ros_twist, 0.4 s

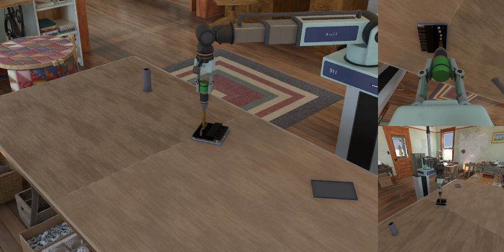R 615 -350 207, 0 -1 -100, 50 -87 1, 35. Base. Camera 1782 924 1040, -56 -66 -50, -76 65 -1

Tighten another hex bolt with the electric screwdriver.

twist: {linear: {x: 0.000, y: 0.000, z: 0.000}, angular: {x: 0.00, y: 0.00, z: 0.00}}
gripper: {position: 0.020}
cmd_vel: {linear: {x: 0.000, y: 0.000}, angular: {z: 0.000}}
